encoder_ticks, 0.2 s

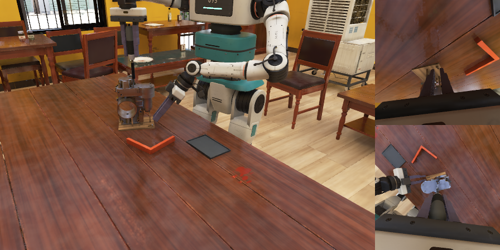R joints 99 26 -87 83 -83 97 28, 510 -116 304, 1 1 -100, 50 -87 -1, 30. L joints 47 29 -79 102 -147 53 -149, 486 -12 50, 43 -43 -79, 71 70 0, 17. Torso joints 408. Base. Camera 1214 818 553, -67 -60 -44, -67 74 1
3177,2346,1056,2998,1108,3148,2368,30,2584,2382,1150,3208,375,2651,356,17,408,0,0,2048

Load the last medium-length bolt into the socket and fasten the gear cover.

3191,2343,1063,2994,1116,3161,2370,0,2584,2363,1144,3169,378,2629,342,17,409,0,0,2048
